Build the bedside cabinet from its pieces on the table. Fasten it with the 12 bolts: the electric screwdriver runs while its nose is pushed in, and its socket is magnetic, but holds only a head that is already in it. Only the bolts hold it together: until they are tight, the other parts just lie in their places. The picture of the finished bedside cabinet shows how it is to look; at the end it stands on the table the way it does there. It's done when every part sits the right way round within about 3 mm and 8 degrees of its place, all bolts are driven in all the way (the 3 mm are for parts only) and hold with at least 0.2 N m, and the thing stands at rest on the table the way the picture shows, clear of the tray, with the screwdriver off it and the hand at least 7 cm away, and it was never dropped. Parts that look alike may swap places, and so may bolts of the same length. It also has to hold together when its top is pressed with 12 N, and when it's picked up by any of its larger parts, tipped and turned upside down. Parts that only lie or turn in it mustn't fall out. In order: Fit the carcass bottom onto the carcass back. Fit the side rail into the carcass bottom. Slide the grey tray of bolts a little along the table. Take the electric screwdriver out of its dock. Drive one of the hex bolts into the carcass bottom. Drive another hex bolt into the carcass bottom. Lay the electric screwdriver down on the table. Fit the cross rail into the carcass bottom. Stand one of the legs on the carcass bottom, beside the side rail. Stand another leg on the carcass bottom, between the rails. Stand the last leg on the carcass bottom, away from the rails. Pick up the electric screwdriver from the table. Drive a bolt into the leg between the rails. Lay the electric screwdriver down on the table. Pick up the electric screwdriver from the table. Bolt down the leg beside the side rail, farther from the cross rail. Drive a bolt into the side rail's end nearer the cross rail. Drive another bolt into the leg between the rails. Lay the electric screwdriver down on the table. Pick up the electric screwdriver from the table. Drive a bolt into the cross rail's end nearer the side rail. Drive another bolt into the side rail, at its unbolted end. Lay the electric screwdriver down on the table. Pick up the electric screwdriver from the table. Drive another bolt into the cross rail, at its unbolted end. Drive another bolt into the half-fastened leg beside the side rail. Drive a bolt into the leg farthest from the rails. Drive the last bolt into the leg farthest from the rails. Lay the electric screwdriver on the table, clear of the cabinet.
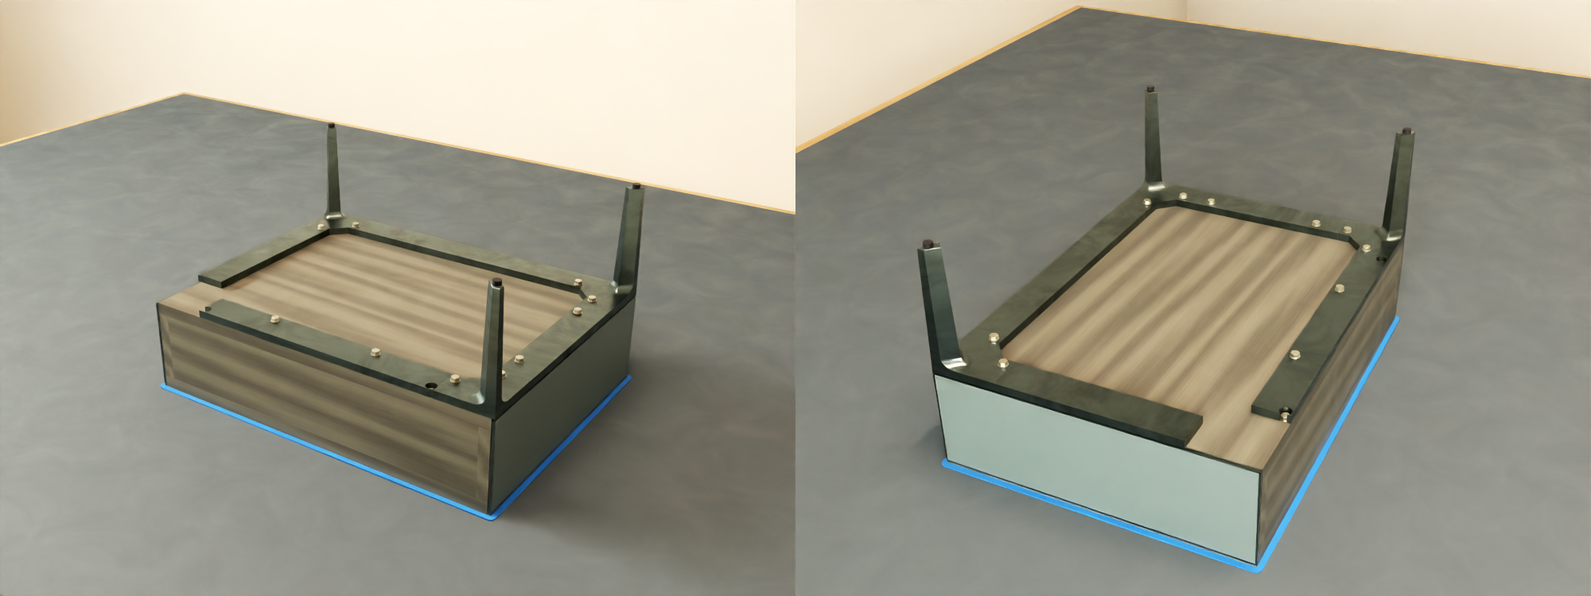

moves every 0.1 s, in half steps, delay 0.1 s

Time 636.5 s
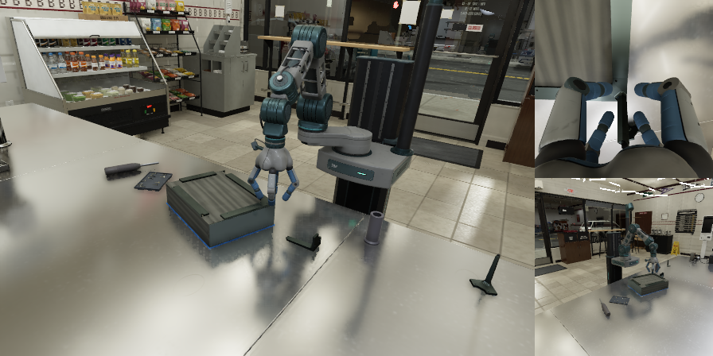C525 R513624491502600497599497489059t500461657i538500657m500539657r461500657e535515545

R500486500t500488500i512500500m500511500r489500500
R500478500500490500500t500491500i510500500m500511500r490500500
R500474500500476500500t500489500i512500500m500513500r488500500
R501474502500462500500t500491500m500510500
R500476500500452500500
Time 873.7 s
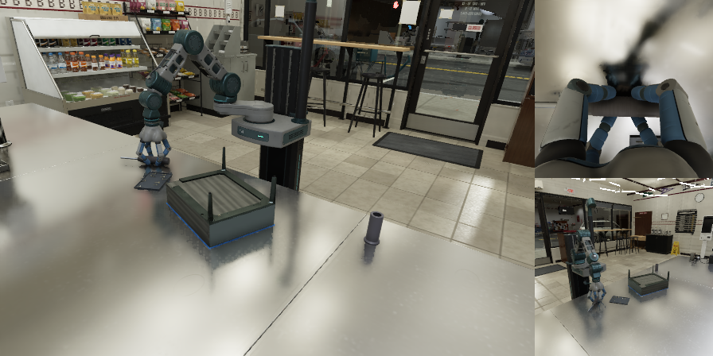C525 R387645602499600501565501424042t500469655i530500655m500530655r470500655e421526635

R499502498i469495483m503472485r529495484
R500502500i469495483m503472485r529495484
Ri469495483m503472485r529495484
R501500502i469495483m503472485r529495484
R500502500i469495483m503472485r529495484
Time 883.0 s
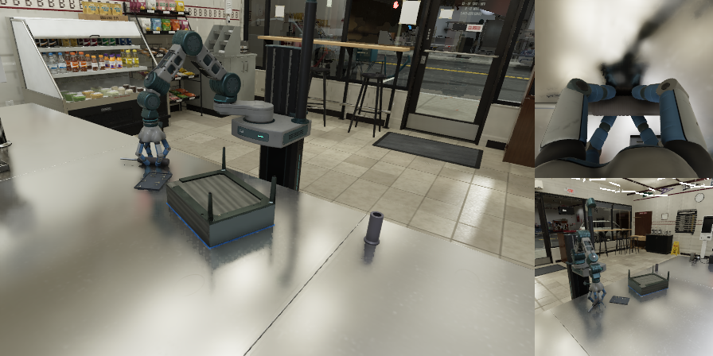C525 R386646601501600500565500424045t500468655i532500655m500532655r469500656e420526635

Rt500497500i503500500m500503500r497500500
Rt500496500i504500500m500504500r496500500
Rt500492501i508500501m500508501r491500501
Rt500491502i510500502m500509502r490500501
Ri507500502
Rt500497501r496500501
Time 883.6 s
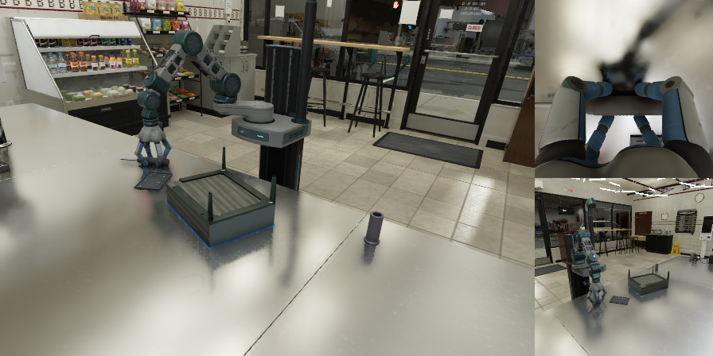C525 R386646601501600500565500424064t500458657i541500657m500541657r459500657e420526635

Rm500501500
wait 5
R500498500
hold
hold
hold
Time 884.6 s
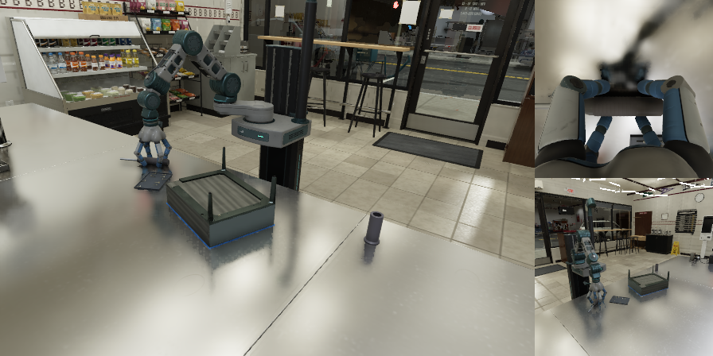C525 R386645601501600500565500424068t500456658i543500657m500543657r456500658e420526635

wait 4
Rt500503500i498500500m500498500r503500500
Rt500505500i495500500m500495500r505500500
Rt500505500r505500500
Rt500501500i499500500m500499500r502500500
Rt500507498i490500497m500491497r510500497
Rt500512496i482500494m500482494r518500494
Rt500514496i479500493m500479493r521500493
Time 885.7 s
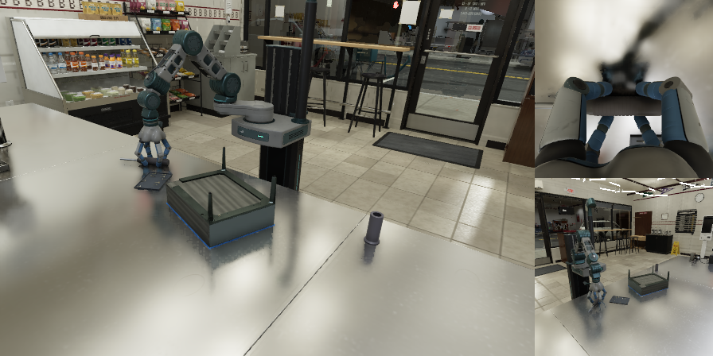C525 R386645601501600500565500424053t500464656i535500656m500536656r464500657e420526635

Rt500516494i475500490m500475490r525500489
R501498502t500522490i467500482m500466482r534500482
Rt500521490
Rm500467483
Ri468500483
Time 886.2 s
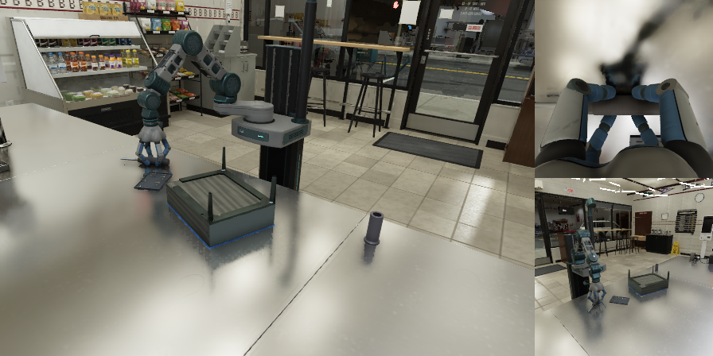C525 R387646601501600500565500424044t500469655i531500655m500532655r468500656e420526635

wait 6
Rt500519491
hold
hold
hold
R500494500
R502486499
R507478492500498500500
R513472482501496497500m500467482
R526468471502494495500
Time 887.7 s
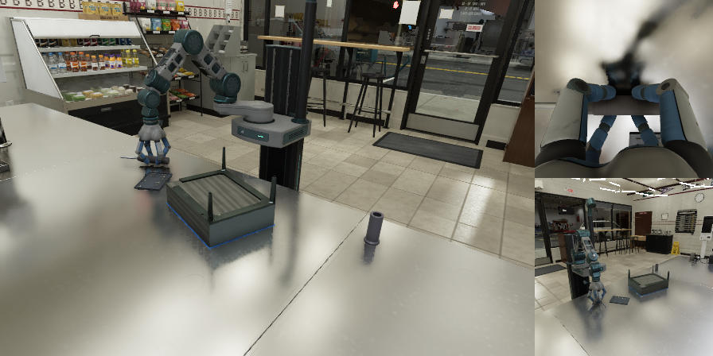C525 R387643600501600500566499425044t500469655i531500655m500532655r468500656e422524635

R534466461503490492500
R546470448503488487500
R554478438503486487500t500519492
R561484430502484486500
R562486427502484486500
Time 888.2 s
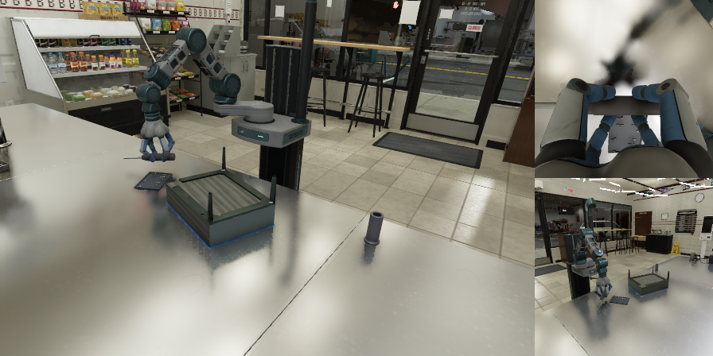C525 R399635587511599503573494432044t500469655i531500655m500532655r468500656e426524627

R560488428502484486500
R560486432502484486500
R561484434501486484500
R559482435499486485500
R557486438499486485500
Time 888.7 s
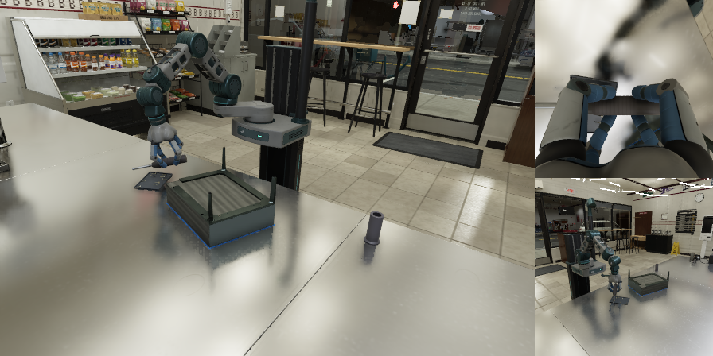C525 R414632570522597507580486441044t500469655i531500655m500532655r468500656e428527617

R553492445500486487500r533500482
R543498456499490489500
R531502469498492492500
R517504480499496494500
R511506490
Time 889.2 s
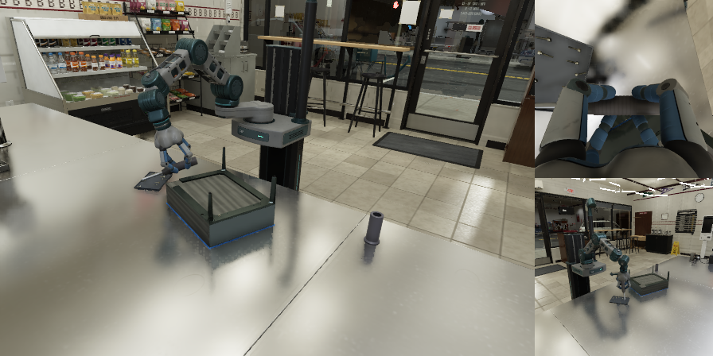C525 R427631556532594510584476451044t500469655i531500655m500532655r468500656e430533605

hold
R502500499
hold
hold
hold
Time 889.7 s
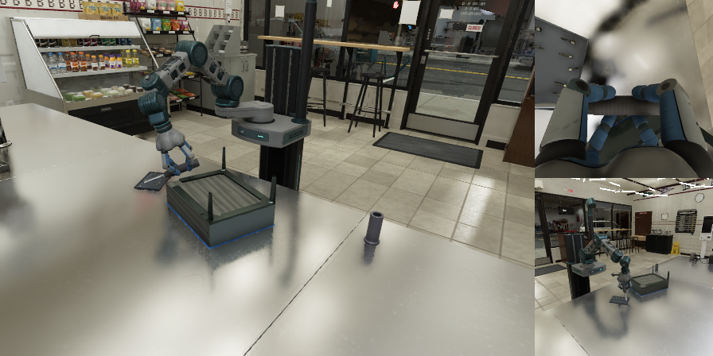C525 R428632555533594509583475451044t500469655i531500655m500532655r468500656e430534604

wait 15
R497502495500502500500
R491510482500510500500
R492510479499512498500
R496506488
hold
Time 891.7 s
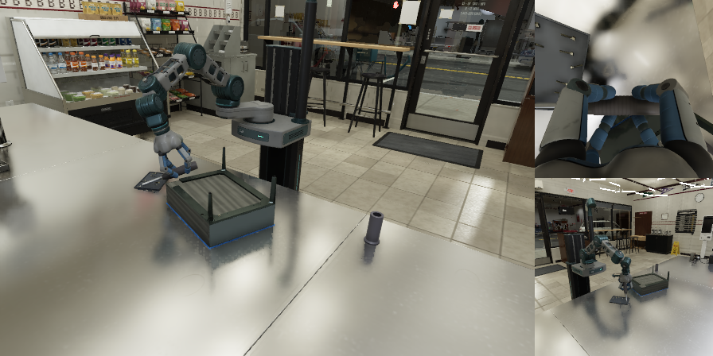C525 R427634552535593508580474446044t500469655i531500655m500532655r468500656e429537602

Rt500518492
hold
hold
Rr533500481
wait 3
R500502500m500467482
R499510498
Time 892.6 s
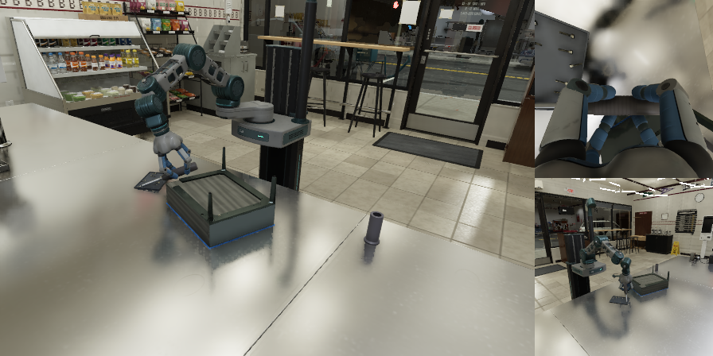C525 R427634552535593507580474446044t500469655i531500655m500532655r469500655e429537602

R499512498
hold
Rt500518493r533500482
R500498500502500499500
R500500500
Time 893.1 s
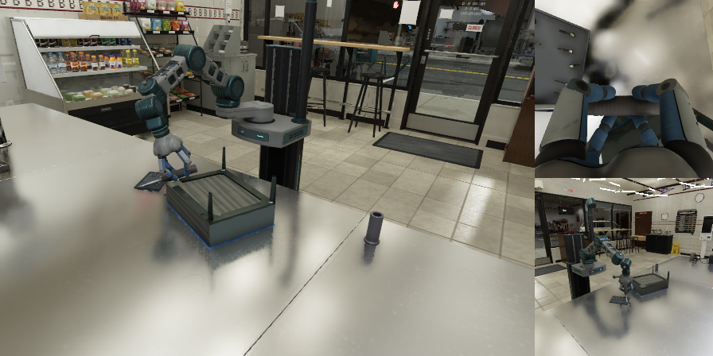C525 R427636552534594507580475446044t500469655i531500655m500532655r469500655e429538601

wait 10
Rm500466481
hold
hold
hold
R501498502
R499496503
R496494504
R496494504
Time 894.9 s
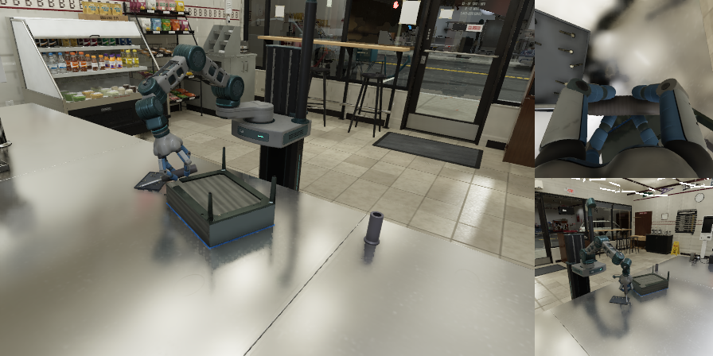C525 R427636552534594508581475446044t500469655i531500655m500532655r469500655e429537601

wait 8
Rm501467481
Ri467500482m501467481
Rm501467481
Rm501467482
Rm501467482
Rm501467482r532500483
Rm501467482
R499498498m501467482
R496498497499498498500m501467482
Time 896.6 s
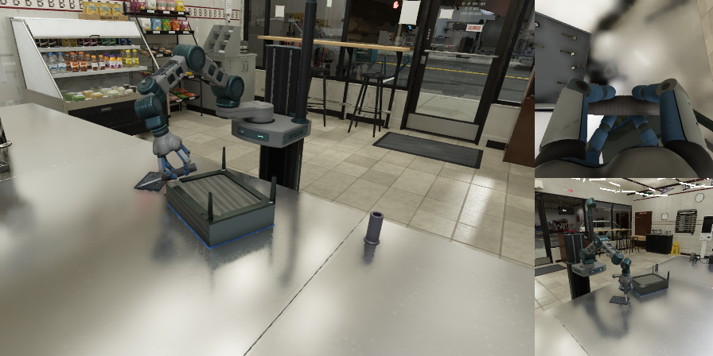C525 R426635552534594508580475446044t500468655i531500655m500532655r469500655e428537601

R492496502499496498500m501467482
R487494506501494497500m501467482
Rm501467482
Rm501467482
Rm501467482
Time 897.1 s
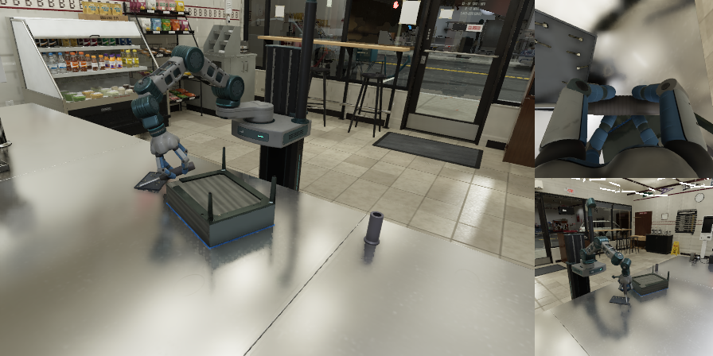C525 R424634553536593509582474449044t500468655i531500655m500532655r469500655e427539601

Rm501467482
Rm501467482
Rm501467482
R498498501m501467482
Rm501467482
Rt500518493m501467482
Rm501467482
Rm501467482
Rm501467482
Rm501467482
Rm501467482
R497498499m501467482
Rm501467482
Rm501467482
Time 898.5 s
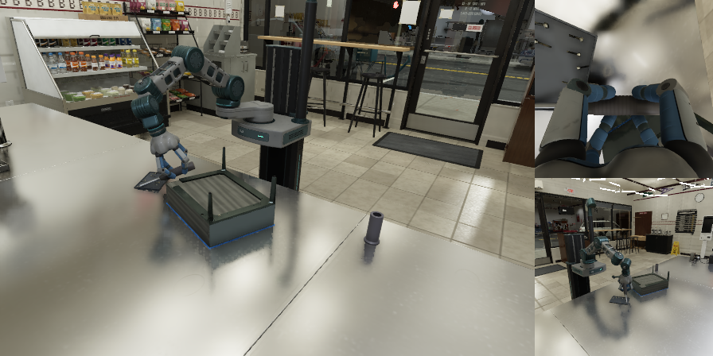C525 R424634553536593509582474449044t500468655i531500655m500532655r469500655e427539601

R496500500m501467482
Rm501467482
Rm501467482
Rm501467482
Rm501467482
Rm501467482
Rm501467482
Rm501467481
Rm502467481
Rm502467482
Rm502467482
Rm502467482
Rm502467482
Rm502467482
R497498499504496503500m502467482
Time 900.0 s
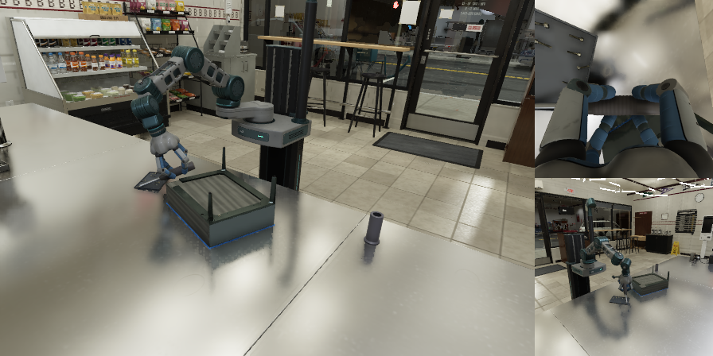C525 R424634553536593509582474449044t500468655i531500655m500532655r469500655e427539601

R497498504511492504500m502467482
R497500504516490505500m502467482
R496500506516488505500m502467482
R496500506516488505500m502467482
R496500504517490507500m502467482
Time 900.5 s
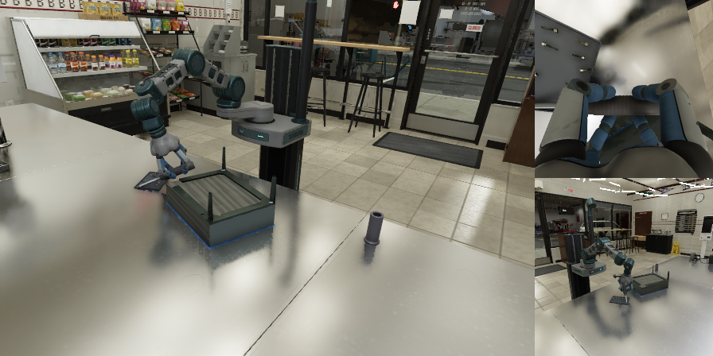C525 R424634554531592522587482454044t500469655i531500655m500532655r469500655e429543596

R496500504519490506500m502467482
R496500504519488506500m502467481
R496500504517488507500m502467482
R496500504515490508500m502467481
R496500504506494504500m502467481r532499483
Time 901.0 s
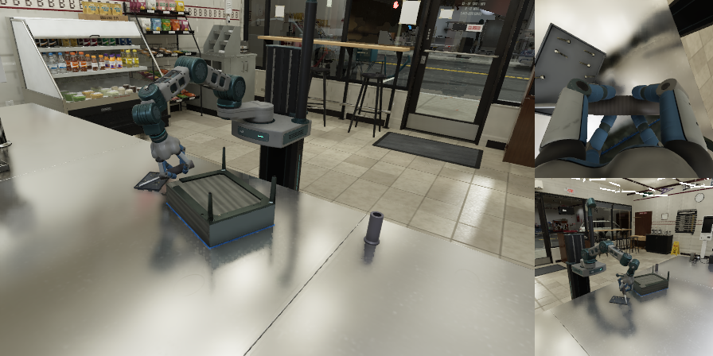C525 R423634556524589538592492460044t500469655i531500655m500532655r469500655e432548592

R499498503495500498500i467499481m502467481r532499483
R499498503486506494500i467499481m502467481r532499483
R499498503480508492500m502467482r532499483
R498498501480508492500m502467482r532499483
R498498501480508492500m502467482r532499483
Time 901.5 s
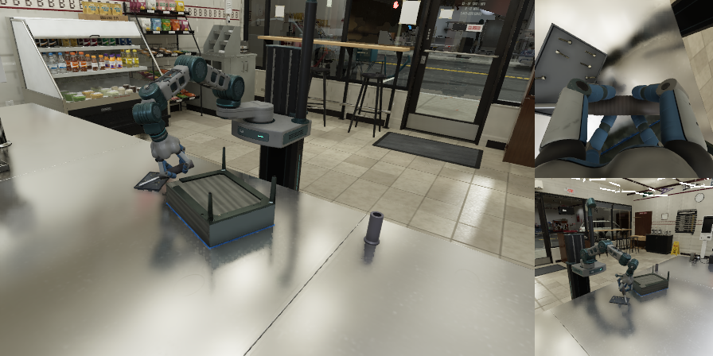C525 R423635556525591533591489461044t500468655i531500655m500531655r469500655e431545595

R498498501480510492500i467499481m502467481r532499483
R499498503480508492500i467499481m502467481r532499483
R497498504482508491500i467499481m502467481r532499483
R498498501482508491500i467499481m502467481r532499483
R498498501480508492500i467499481m502467481r532499483
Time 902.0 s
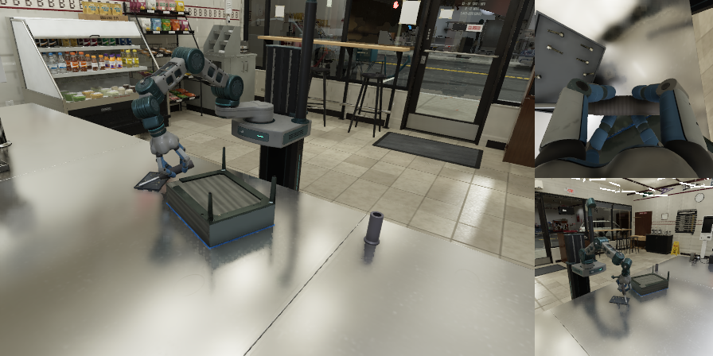C525 R423635557533593515587476457044t500469655i531500655m500531655r469500655e427540602

R499498503479508490500i467499481m502467481r532499483
R499498503479508490500i467499481m502467481r532499483
R499498503480508492500i467499481m502467482r532499483
R499498503480508492500i467499481m502467482r532499483
R499498503480508492500i467499481m502467482r532499483
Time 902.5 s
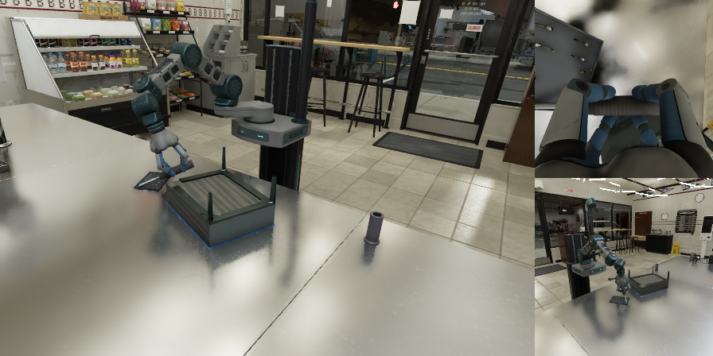C525 R423635556539592496582463457044t500469655i531500655m500531655r469500655e423536610

R499500503480508492500i467499481m502467482r532499483
R499498503480508492500i467499481m502467482r532499483
R499498503480508492500i467499481m502467482r532499483
R499500503479508490500i467499481m503467482r532499483
R499500503481508489500i467499481m503467482r532499483
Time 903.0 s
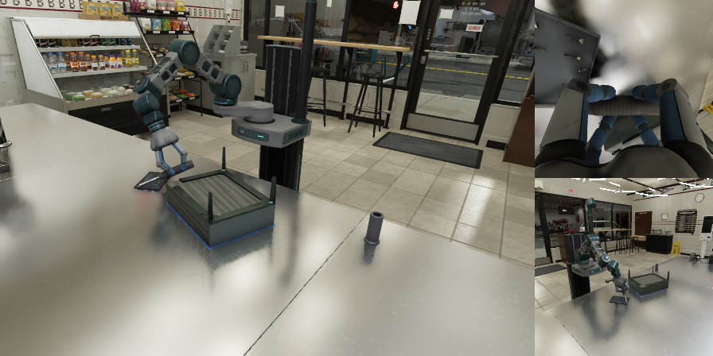C525 R423635557544586476576449459044t500469655i531500655m500531655r469500655e418534619

R497500504482508491500i467499481m503467481r532499483
R497498504480508492500i467499481m503467482r532499483
R499498503480508492500i467499481m503467482r532499483
R499500503480510492500i467499481m503467482r531499483
R498500501480510492500i467499481m503467482r531499483
